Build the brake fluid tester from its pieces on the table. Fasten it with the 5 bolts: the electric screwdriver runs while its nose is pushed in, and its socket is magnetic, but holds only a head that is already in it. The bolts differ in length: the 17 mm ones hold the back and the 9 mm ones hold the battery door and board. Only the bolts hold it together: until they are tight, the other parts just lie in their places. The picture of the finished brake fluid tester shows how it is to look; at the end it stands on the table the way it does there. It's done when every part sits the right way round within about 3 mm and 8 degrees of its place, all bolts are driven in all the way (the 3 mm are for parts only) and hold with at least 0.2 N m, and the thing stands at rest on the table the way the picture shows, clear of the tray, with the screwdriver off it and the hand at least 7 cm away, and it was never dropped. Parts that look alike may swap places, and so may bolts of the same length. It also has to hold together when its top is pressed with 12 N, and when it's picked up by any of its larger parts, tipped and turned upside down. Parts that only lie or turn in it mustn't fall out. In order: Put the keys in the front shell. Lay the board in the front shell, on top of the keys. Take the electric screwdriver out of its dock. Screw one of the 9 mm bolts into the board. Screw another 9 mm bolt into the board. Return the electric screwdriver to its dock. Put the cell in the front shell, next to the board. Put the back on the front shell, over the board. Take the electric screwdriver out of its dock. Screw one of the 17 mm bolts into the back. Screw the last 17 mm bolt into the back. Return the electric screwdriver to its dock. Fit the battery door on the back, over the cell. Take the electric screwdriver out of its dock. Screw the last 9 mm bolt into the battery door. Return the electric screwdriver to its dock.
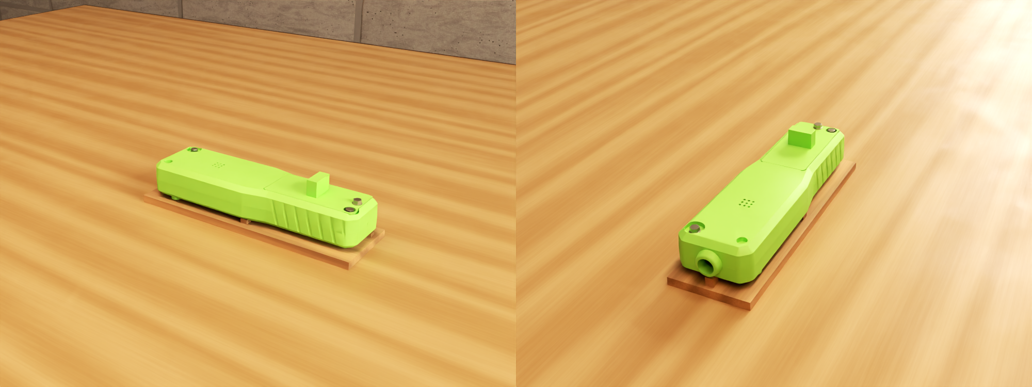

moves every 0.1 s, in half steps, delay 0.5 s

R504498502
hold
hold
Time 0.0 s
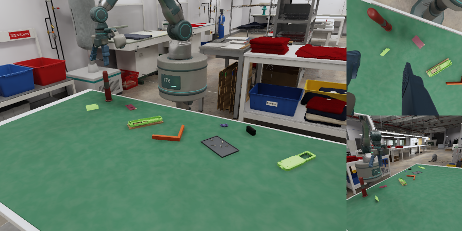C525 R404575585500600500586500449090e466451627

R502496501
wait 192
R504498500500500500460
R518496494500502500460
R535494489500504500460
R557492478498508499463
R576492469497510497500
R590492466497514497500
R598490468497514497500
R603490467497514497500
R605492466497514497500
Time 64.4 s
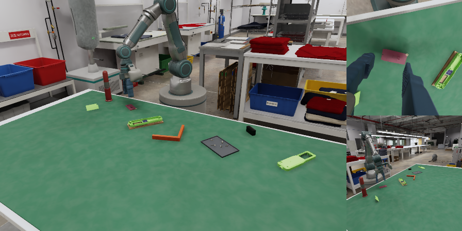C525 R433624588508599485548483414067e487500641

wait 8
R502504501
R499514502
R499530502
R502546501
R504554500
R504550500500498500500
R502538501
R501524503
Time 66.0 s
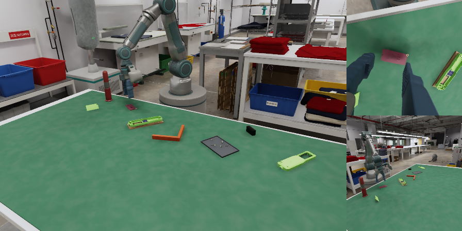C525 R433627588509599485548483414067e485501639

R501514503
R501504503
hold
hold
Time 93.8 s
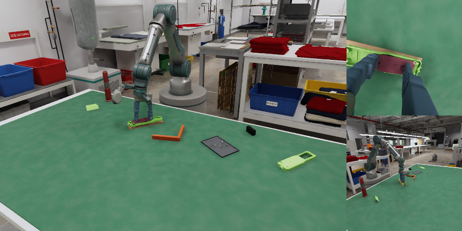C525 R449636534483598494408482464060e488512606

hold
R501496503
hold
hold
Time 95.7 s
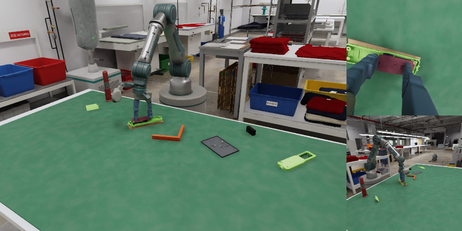C525 R448636534484598493409482463060e488512606

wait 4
R502500501
hold
R502498501500502500500
R499496502
hold
R500498504500498500500
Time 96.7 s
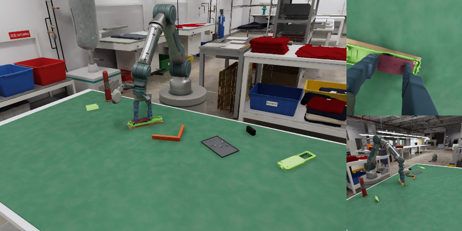C525 R448636534484598493409482463060e488513606

hold
hold
R501498503
R504498502
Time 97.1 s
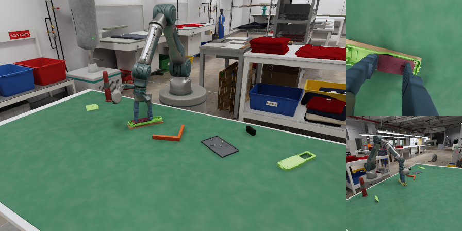C525 R448637534483598493409482464060e488513606

hold
R502498501
hold
R498498499
hold
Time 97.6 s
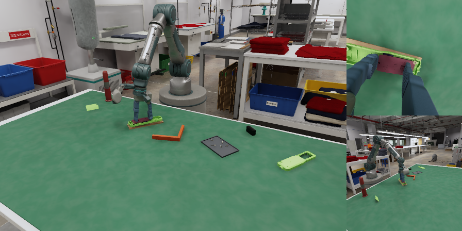C525 R448637534484598493409482463060e488513606

R499498502
hold
hold
hold
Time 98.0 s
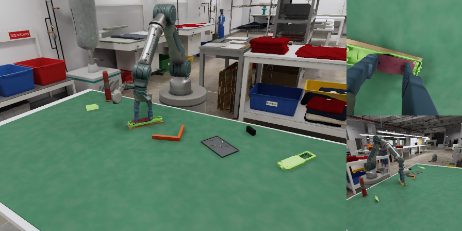C525 R449637534484598493409482463060e488513606

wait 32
R499490502
R499484502
R499480502
R500484500
R500490500
hold
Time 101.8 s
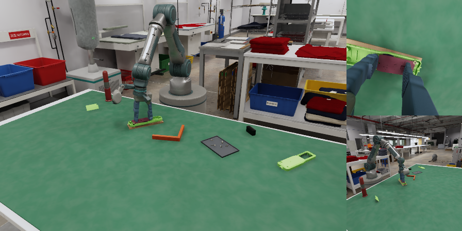C525 R448637534484598494409482463060e488513606

hold
hold
hold
hold
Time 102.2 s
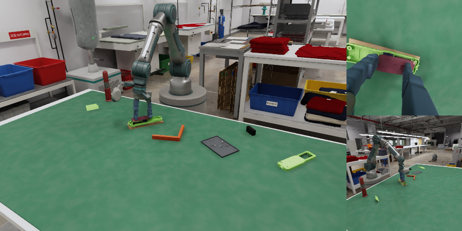C525 R448634534484598493409482463060e488512607

hold
R501496503
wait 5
R499500502
R499504502498502499500
R498510504
R498510504
R499510502
hold
R502500501
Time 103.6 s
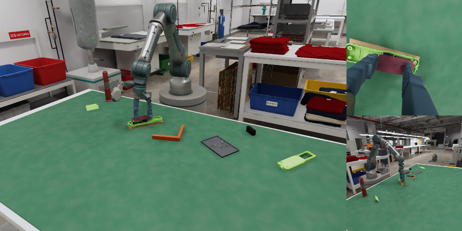C525 R448634534484598493409482463060e488512607

hold
hold
hold
hold
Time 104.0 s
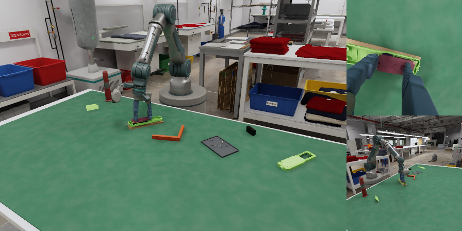C525 R448637534484598493408482464060e487513606

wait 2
R501498503
R501500503500502500500
R502498501
R500498500
R499498502
R500498504
R500498504500498500500
hold
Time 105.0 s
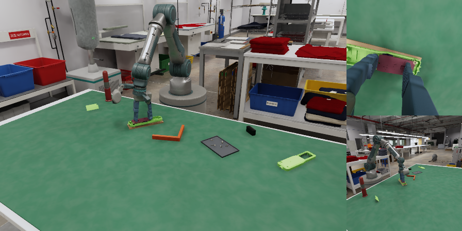C525 R448637534484598493408482464060e488513606

R503498503500500500500
R504498502
hold
hold
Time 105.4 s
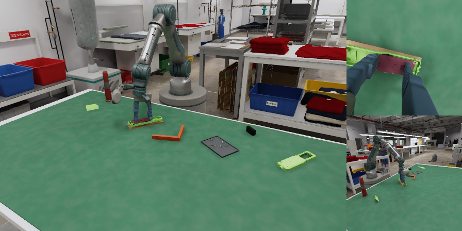C525 R448637534484598493408482464060e488513606

R500498500
hold
hold
hold
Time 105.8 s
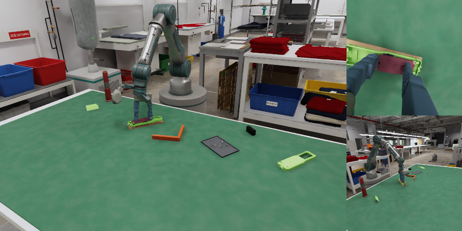C525 R449637534484598493408482464060e488513606

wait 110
R499498502
R499500502499498502500
R499502502
hold
R499500502
R500500500500502500500
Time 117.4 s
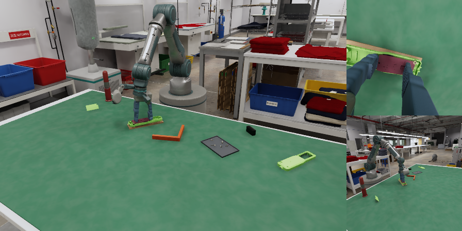C525 R448637534484598493408482464060e488513606

hold
hold
R500500504
hold
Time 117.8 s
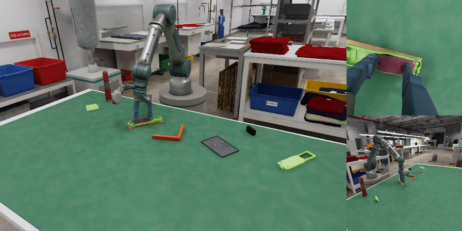C525 R448637534483598493409482463060e488513606

R500498504500498500500
R501498503
R501500503
R504500502
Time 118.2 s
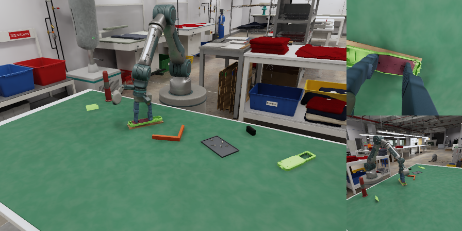C525 R448638534483598493408482464060e487513605

R502500501
hold
hold
R500498500
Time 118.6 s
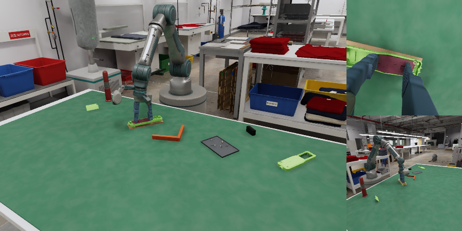C525 R448638534483598493409482463060e487513605

hold
hold
hold
hold
hold
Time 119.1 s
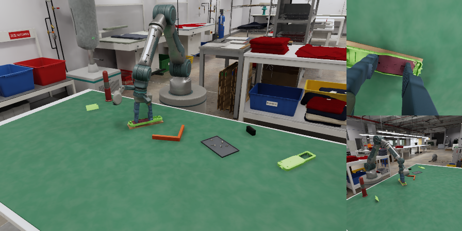C525 R448639534483598493409482463060e487513605

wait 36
R501500503
hold
R501500503
R500500500
hold
R499498502
hold
hold
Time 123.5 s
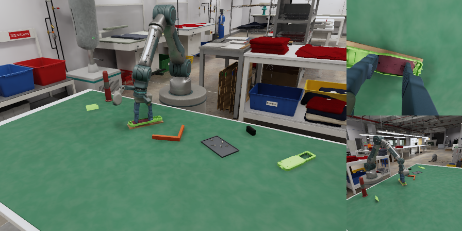C525 R449639534484598493409482463060e487513605

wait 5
R500498500499498502507
hold
hold
hold
R501498503498500499500
R501496503501500492500
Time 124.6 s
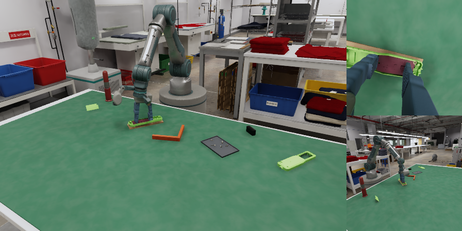C525 R449639534484598493409482463060e487513605

R499496502507500483500
R500498500510500476500
R499498502510500476500
R501498503506500485500
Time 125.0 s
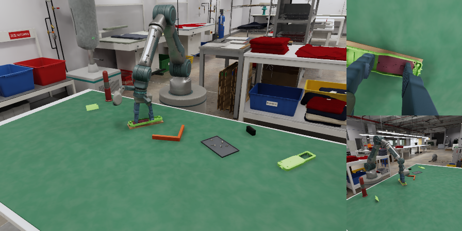C525 R448639534483598493409482462067e487513605

R500500504
R505502504
R503504503
R504504502
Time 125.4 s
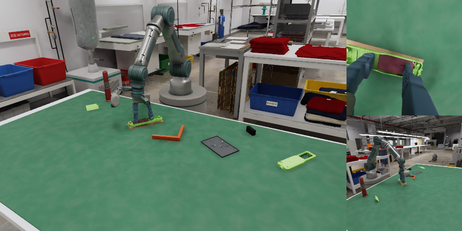C525 R449639534495600498408495462067e483516603

R503504499
hold
R501504498
R499504497
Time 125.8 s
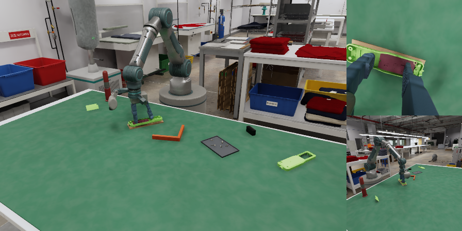C525 R449639534499600500408499462067e482516602

hold
R498502499
R497502501
R499502502
R501502503
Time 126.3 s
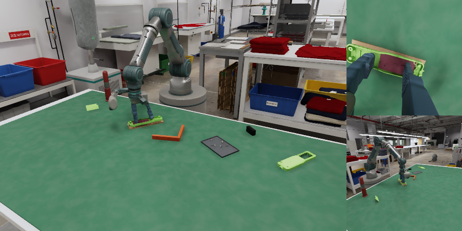C525 R449639534499600500408499462067e482517602

hold
hold
R502502501
hold
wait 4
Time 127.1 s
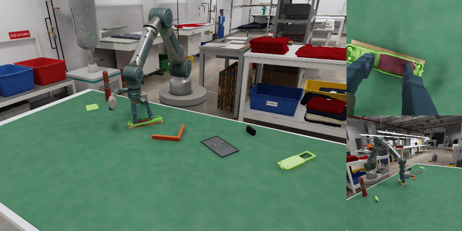C525 R448639534499600500408499462067e482517602

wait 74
R501500503
R501486503
R503470503
R500448504500500500500
R493438512504500502495
R473440538509496504500
R456450564517494507500
R443466584522492509500
R439478589524490510500
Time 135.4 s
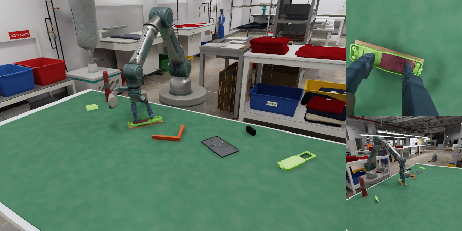C525 R449634534499600500408499462067e483515604

R437484588526490511500
R437484587525490513500
R439484587525490513500
R439482589524490515500
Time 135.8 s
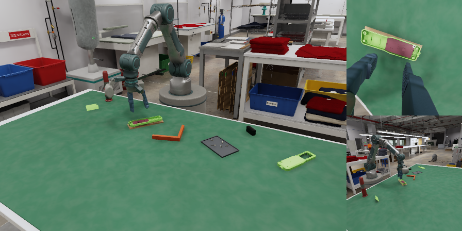C525 R441624545495599509409499458062e484511611

R437480588524490515500
R433480587524490515500
R437482588524490515500
R440484590523490516500
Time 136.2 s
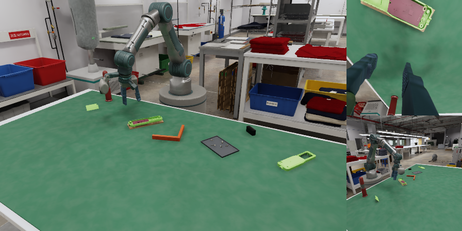C525 R428621562487596524412500452062e482510615

R442484591523490516500
R443484589523490516500
R443484583522490516500
R447486575520492515500
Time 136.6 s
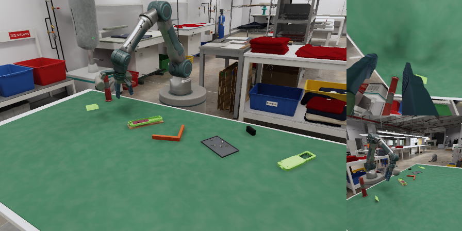C525 R415618580476589538416500446062e480509619

R454488563516494513500
R466490549512494512500
R480492533508496508500
R491494522507498505500
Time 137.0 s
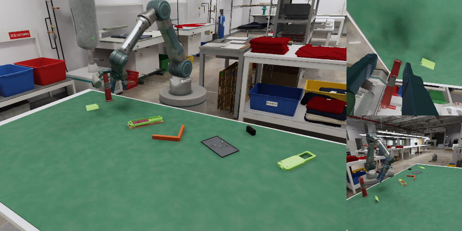C525 R403615597464580548420500440062e478507623

hold
R501498503
hold
hold
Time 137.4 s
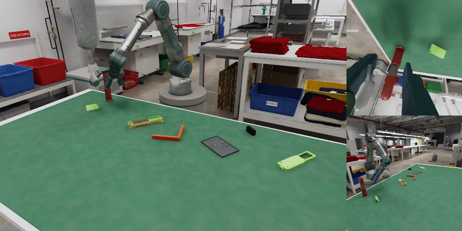C525 R396613608457573553422500437062e477507625

hold
hold
hold
hold
hold
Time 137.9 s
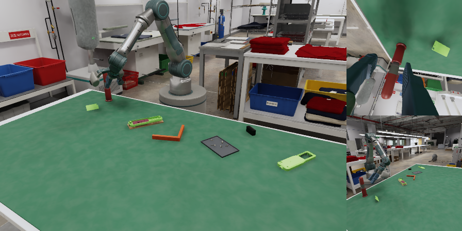C525 R395613609456571555422500437062e477507625

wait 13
R498498504
R493502510
R485508520
R474514530498500499500
R467516538
R463510545
R466504549
R468498550
R472496547
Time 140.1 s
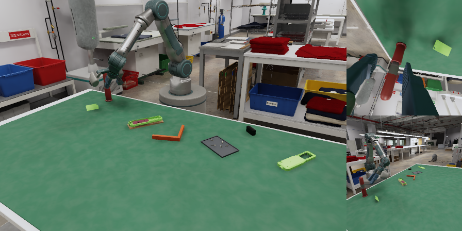C525 R393614611456571555422500437062e475508626

R480496537
R491498527
R502496516
R508496508
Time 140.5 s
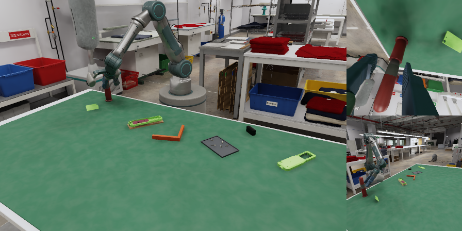C525 R385617620457572554422500437062e471508629

R507496503
hold
R502498501500500500460
R502496501500500500460
